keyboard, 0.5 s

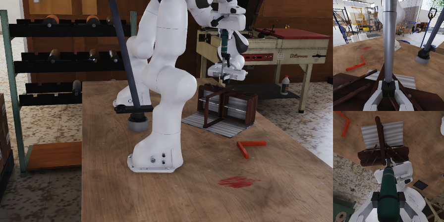R 300 236 1759, 1 100 0, -69 1 72, 30. L 306 453 1768, -46 14 -88, -89 0 46, 2. Camera 674, 1 34 94, 100 -3 0

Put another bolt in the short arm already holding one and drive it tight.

R> q13 x30 L> s1 z40
